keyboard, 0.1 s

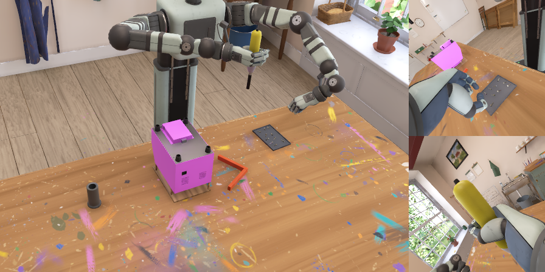R 258 734 1370, 94 -1 34, 34 -1 -94, 0, tips 13 37 102, 18 40 104, 6 39 103, -10 37 100. L 443 1066 1508, -14 95 29, 94 4 33, 4, tips 14 -27 90, 15 -51 91, 5 -36 62, -9 -34 56. Base. Camera 1218, 4 63 78, 100 -7 0

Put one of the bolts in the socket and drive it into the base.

L> a8 f10 k2 e6 l1
